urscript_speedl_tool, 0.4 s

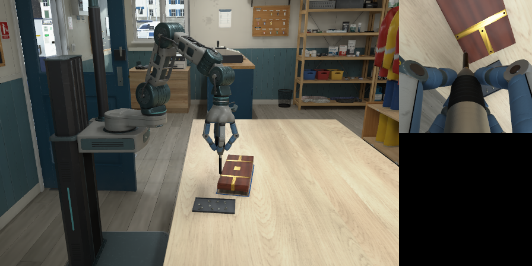R 69 430 1215, -4 100 -6, 11 -6 -99, 25, tips 0 -27 156, 29 0 157, 0 17 157, -16 0 157. Base. Camera 1374, 0 30 95, 100 1 0

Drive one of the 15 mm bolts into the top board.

speedl(in_tool([0.000, -0.003, 0.014, 0.00, 0.00, 0.00]), a=5)
rq_move(239)
set_thumb([0.000, 0.000, 0.000])
set_index([0.000, 0.000, 0.000])
set_middle([0.000, 0.000, 0.000])
set_ring([0.000, 0.000, 0.000])
set_base([0.000, 0.000, 0.000])
